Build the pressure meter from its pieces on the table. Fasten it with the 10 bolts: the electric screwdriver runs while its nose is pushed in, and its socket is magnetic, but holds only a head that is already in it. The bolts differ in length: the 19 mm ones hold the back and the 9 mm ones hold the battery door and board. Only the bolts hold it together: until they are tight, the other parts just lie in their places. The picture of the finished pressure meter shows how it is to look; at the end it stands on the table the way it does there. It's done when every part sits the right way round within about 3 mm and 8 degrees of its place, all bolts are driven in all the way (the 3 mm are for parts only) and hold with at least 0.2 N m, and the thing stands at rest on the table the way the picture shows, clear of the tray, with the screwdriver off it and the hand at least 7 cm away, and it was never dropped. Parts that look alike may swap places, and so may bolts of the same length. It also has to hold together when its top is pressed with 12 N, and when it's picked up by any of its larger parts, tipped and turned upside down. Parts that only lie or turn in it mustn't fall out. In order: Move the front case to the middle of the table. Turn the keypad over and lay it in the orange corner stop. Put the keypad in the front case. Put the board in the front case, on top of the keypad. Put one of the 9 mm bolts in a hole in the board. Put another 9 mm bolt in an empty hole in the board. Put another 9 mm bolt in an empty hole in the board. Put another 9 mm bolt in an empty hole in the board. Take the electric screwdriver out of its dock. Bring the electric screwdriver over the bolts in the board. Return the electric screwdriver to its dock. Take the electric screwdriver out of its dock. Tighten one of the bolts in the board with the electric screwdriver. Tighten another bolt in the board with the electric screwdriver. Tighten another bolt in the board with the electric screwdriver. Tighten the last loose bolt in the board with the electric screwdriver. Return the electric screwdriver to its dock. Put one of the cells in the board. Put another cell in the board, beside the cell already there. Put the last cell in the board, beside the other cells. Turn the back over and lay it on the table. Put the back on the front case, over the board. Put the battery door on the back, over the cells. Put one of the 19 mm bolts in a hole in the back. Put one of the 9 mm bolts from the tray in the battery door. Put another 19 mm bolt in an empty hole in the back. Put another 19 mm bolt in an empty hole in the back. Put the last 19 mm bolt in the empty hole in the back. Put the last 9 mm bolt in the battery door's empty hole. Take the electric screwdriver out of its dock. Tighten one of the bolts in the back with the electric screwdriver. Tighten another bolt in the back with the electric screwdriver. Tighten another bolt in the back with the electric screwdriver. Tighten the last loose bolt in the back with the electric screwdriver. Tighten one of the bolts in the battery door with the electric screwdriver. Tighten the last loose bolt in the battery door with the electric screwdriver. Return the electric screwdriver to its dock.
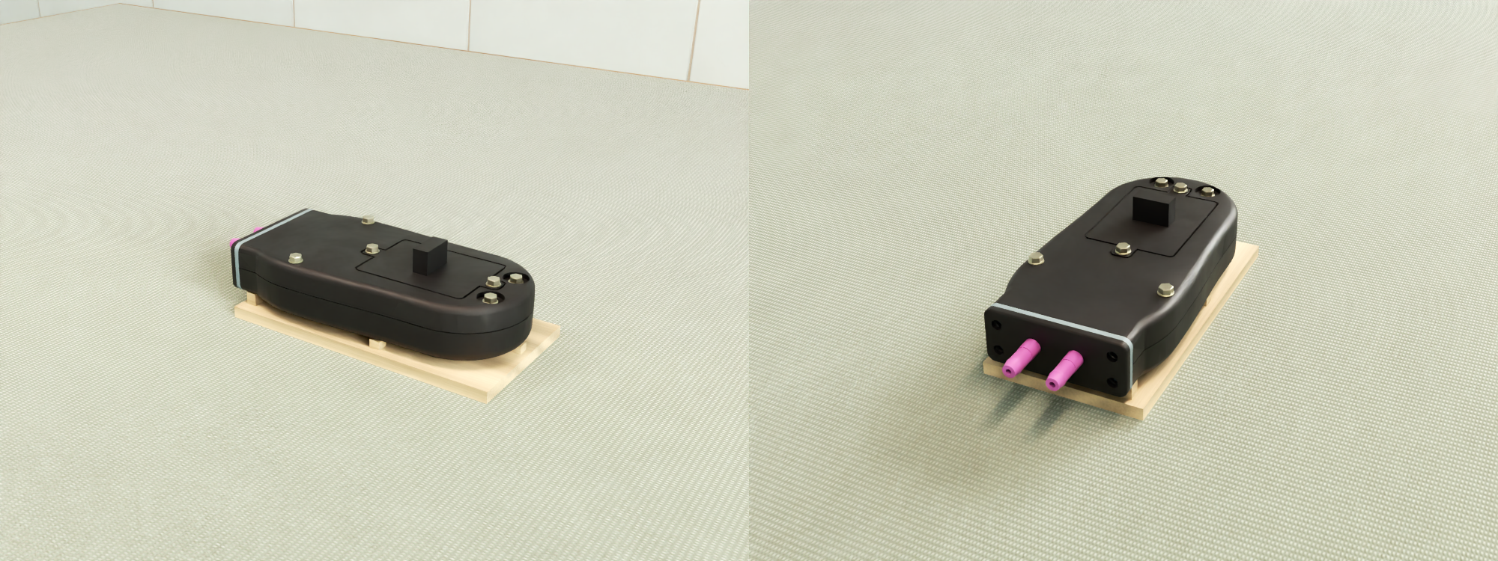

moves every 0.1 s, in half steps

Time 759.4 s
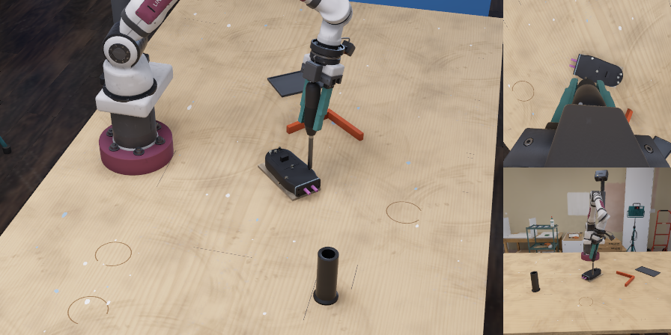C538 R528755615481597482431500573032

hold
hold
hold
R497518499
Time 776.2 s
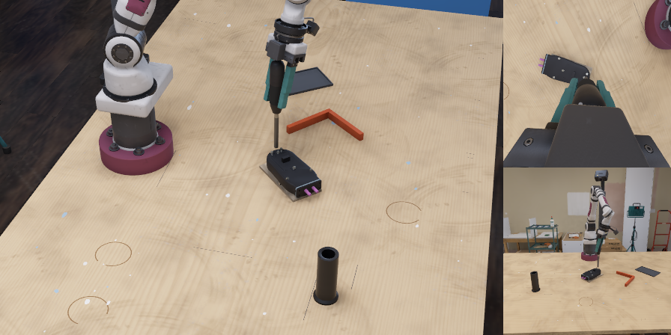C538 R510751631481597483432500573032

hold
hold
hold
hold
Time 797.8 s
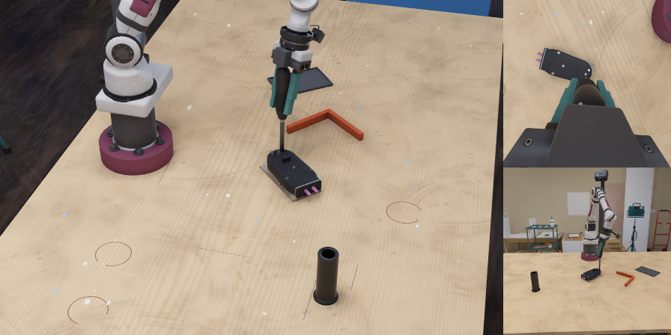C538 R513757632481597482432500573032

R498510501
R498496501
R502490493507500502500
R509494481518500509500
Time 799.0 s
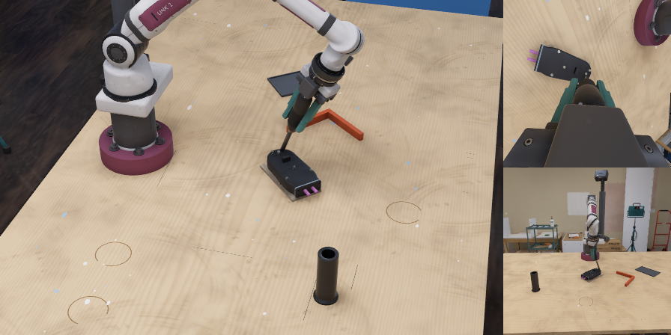C538 R520758621461590520436458565032

R499494498
R500488500
R497482505493500498500
R488476514483500493500
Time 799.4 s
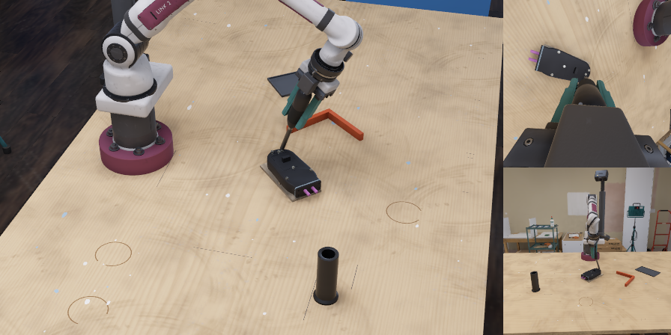C538 R519755622463591516435462566032

R479476519477500488500
R470480518474500485500
R464484513474502485500
R462488512475502487500
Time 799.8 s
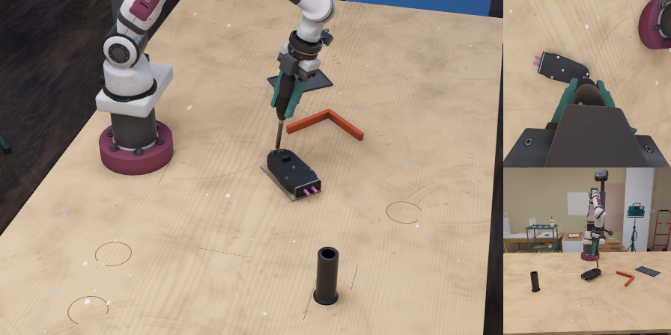C538 R513752625474596499432482572032

R462492512475500487500
R462494514473500487500
R472496511478500490500
R485498505
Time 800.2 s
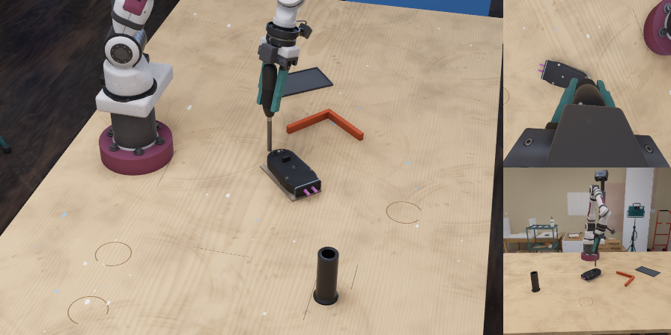C538 R506751627482597482431501573032

R494498500
R497498499
hold
hold
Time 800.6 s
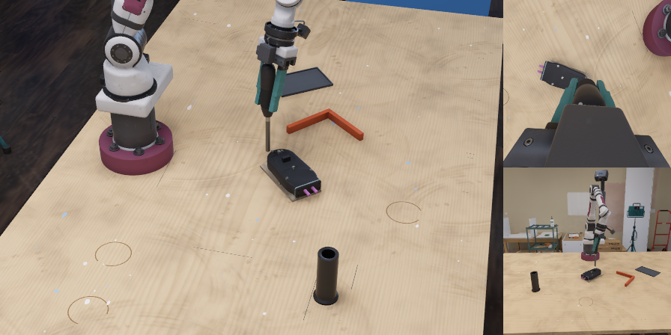C538 R505751627481597482432500573032

hold
hold
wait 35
R506500505
R512500511
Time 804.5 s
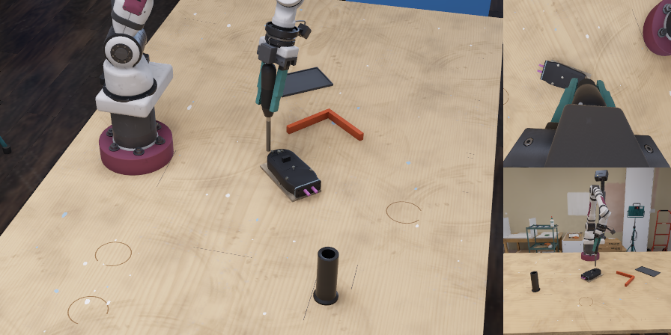C538 R506751628481597482432500573032

R514500512
R511500509
R506502505
R503504501
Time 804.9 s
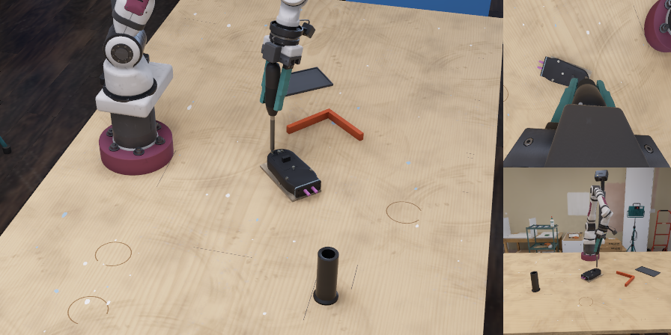C538 R508752630481597482432500573032

R501506502
R500506500
R500504500
R500504500
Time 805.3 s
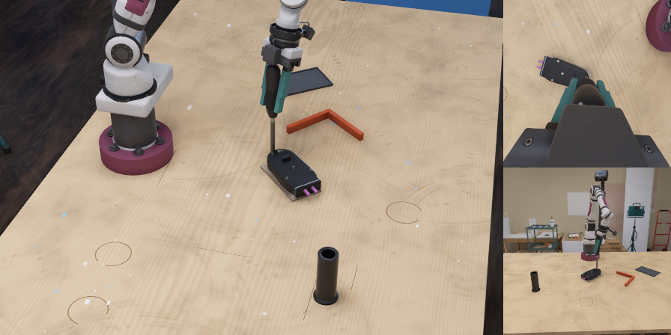C538 R508753630482597482431500573032

R498506501
R500506500
R500508500
R500512500
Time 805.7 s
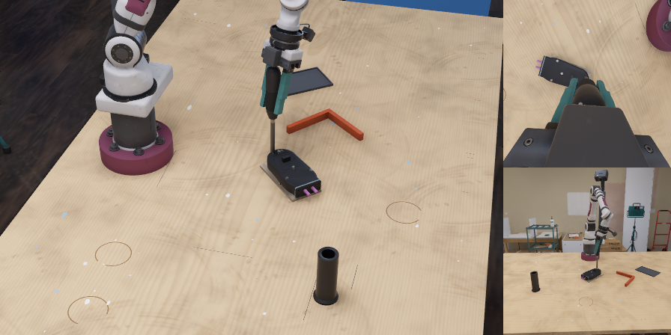C538 R508754630481597483432500573032

R500512500
hold
hold
hold
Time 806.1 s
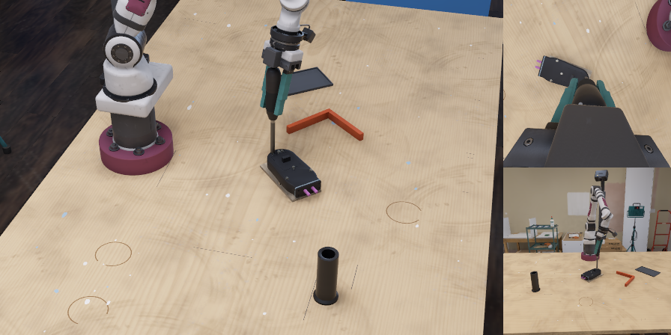C538 R508755630481597482432500573032

hold
hold
hold
hold
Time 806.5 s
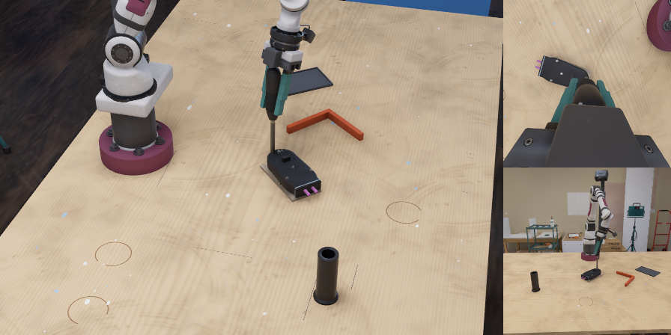C538 R508755630481597482432500573032

hold
R500510500
R500512500
R500514500
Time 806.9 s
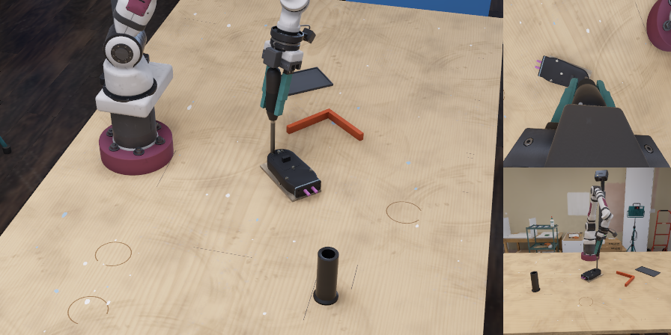C538 R508755630481597482432500573032

R500516500
hold
hold
hold
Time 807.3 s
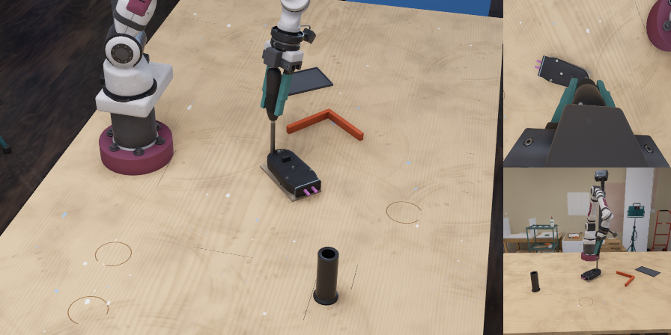C538 R508755630481596482432500573032

hold
hold
hold
R499516498
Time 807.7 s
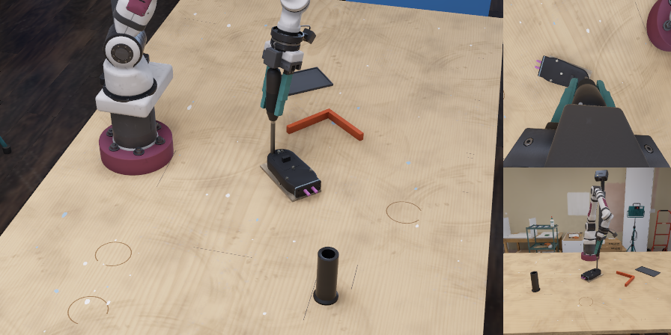C538 R508755630481596482432500573032

hold
hold
hold
hold
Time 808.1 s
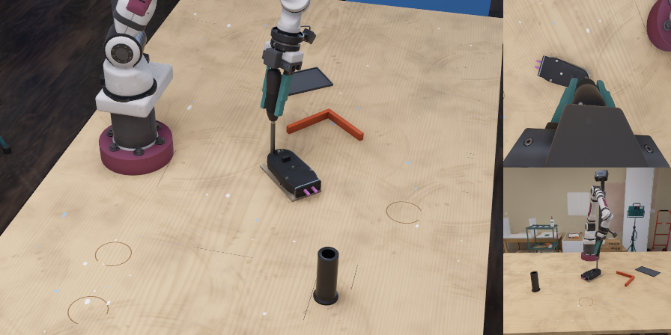C538 R508755630481597482432500573032

hold
hold
R500516500
hold
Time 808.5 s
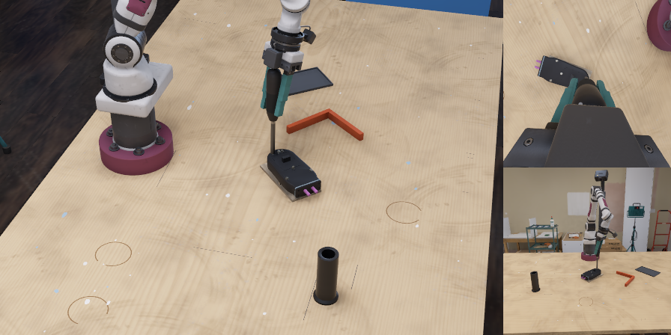C538 R508756630481596482432500573032

hold
hold
hold
hold
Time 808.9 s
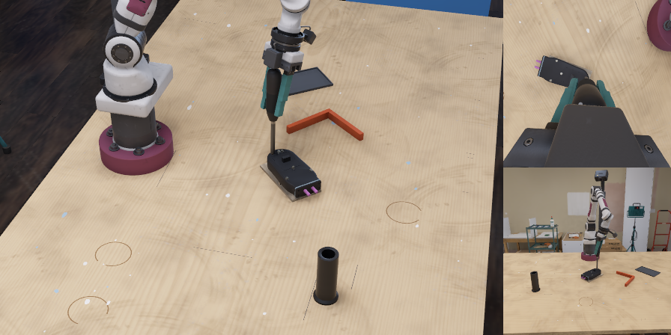C538 R508756630481596482432500573032

R497516499
hold
hold
hold
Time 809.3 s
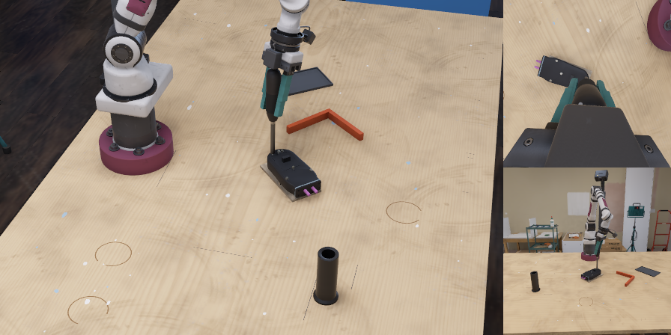C538 R508756630481597482432500573032

hold
hold
hold
hold
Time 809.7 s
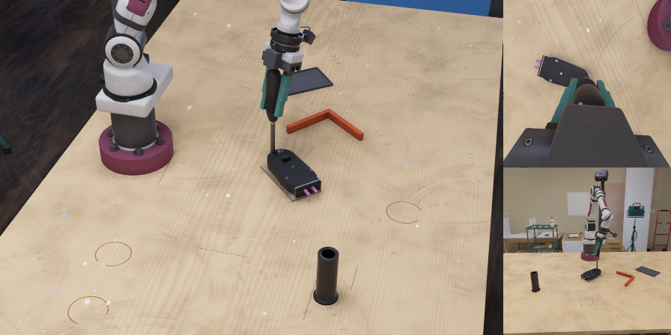C538 R508756630481597482432500573032

R500516500
hold
hold
hold
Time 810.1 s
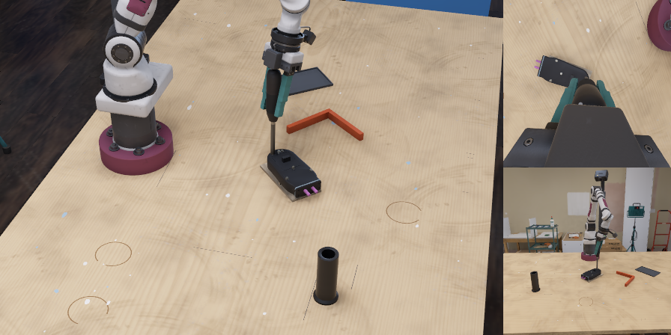C538 R508756630481596482432500573032

hold
hold
hold
hold
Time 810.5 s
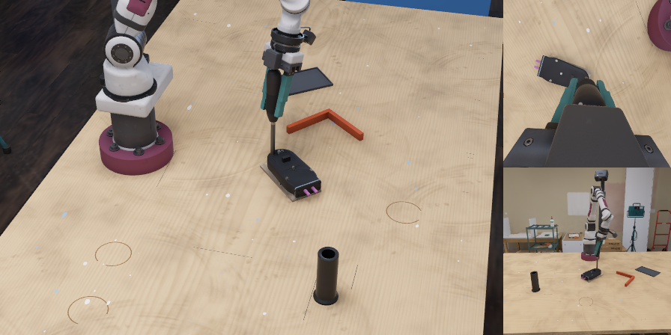C538 R508756630481596482432500573032

R499516498
hold
hold
hold
